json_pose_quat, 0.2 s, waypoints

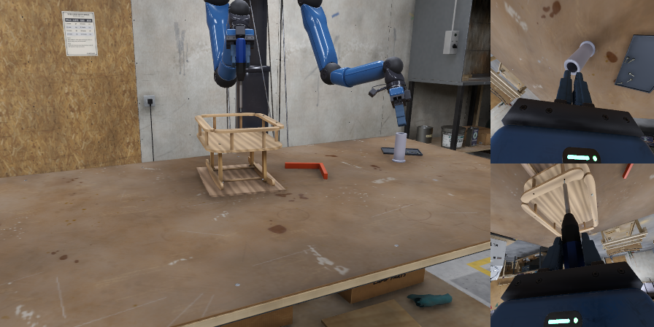R 577 -227 363, 61 -12 -79, 20 98 0, 36. L 630 373 144, 46 -4 -88, -70 60 -39, 9. Base. Camera 1982 -561 406, -94 23 -26, 24 97 0
{"right": {"position": [0.577, -0.227, 0.363], "rotation": [0.326, 0.094, 0.940, -0.032], "gripper": 0.036}, "left": {"position": [0.630, 0.373, 0.144], "rotation": [0.205, -0.430, 0.870, -0.125], "gripper": 0.009}, "base": [0.000, 0.000, 0.000]}

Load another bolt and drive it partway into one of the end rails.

{"right": {"position": [0.576, -0.227, 0.364], "gripper": 0.000}, "left": {"position": [0.611, 0.422, 0.130], "rotation": [0.218, -0.387, 0.894, -0.051], "gripper": 0.010}}
